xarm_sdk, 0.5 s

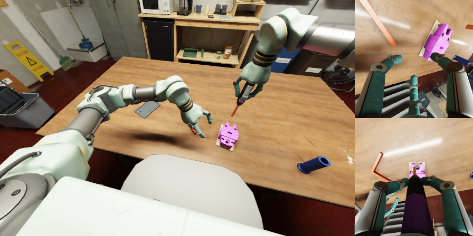R 543 -171 223, 0 0 -100, -70 -72 0, 26, tips 0 -19 145, 20 12 145, -17 10 145. L 429 -27 101, 1 -52 -85, 69 -62 38, 66, tips 0 49 151, 33 -19 152, -32 -18 151. Base. Camera 101 16 562, 61 14 -78, 22 -98 0
right.set_servo_cartesian([542.9, -171.4, 222.5, 179.9, 0.3, -44.1])
right.set_gripper_position(153)
right.move_thumb(0.0, -19.2, 145.3)
right.move_index(20.5, 11.5, 145.1)
right.move_middle(-17.3, 9.6, 145.0)
left.set_servo_cartesian([428.8, -26.9, 101.0, 155.9, 20.6, 39.0])
left.set_gripper_position(397)
left.move_thumb(0.0, 49.4, 151.5)
left.move_index(32.6, -18.5, 151.6)
left.move_middle(-31.7, -18.2, 151.4)
base.move(0.0, 0.0, 0.0)

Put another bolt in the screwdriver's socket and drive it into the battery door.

right.set_servo_cartesian([542.7, -171.1, 223.8, 179.9, 0.3, -44.1])
right.set_gripper_position(67)
right.move_thumb(1.0, 4.8, 131.3)
right.move_index(-12.6, -9.4, 119.1)
right.move_middle(12.7, -4.4, 125.0)
left.set_servo_cartesian([475.6, 93.7, 94.9, 164.3, 12.2, 38.1])
left.set_gripper_position(499)
left.move_thumb(0.0, 46.9, 146.9)
left.move_index(39.5, -22.9, 146.5)
left.move_middle(-40.2, -22.7, 146.4)
base.move(0.0, -0.1, 0.0)
